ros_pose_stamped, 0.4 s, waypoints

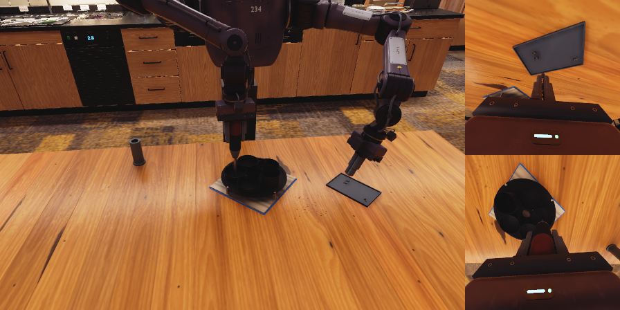R 437 -64 942, 0 -1 -100, 11 -99 0, 37. L 499 302 832, 8 -37 -93, 97 25 -2, 2. Base. Camera 1251 -133 1420, -83 6 -55, 8 100 -1
right_pose: {position: {x: 0.4365, y: -0.0643, z: 0.9423}, orientation: {x: 0.998, y: 0.056, z: -0.002, w: 0.002}}
right_gripper: {position: 0.0375}
left_pose: {position: {x: 0.4988, y: 0.3024, z: 0.8316}, orientation: {x: 0.601, y: 0.776, z: -0.125, w: 0.145}}
left_gripper: {position: 0.0015}
base: {forward: 0.0000, left: 0.0000, turn_left: 0.000}

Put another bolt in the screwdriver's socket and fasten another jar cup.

right_pose: {position: {x: 0.4362, y: -0.0647, z: 0.9384}, orientation: {x: 0.998, y: 0.056, z: -0.004, w: 0.001}}
right_gripper: {position: 0.0275}
left_pose: {position: {x: 0.4835, y: 0.2758, z: 0.8366}, orientation: {x: 0.783, y: 0.560, z: -0.113, w: 0.247}}
left_gripper: {position: 0.0000}
base: {forward: -0.0003, left: -0.0004, turn_left: 0.000}
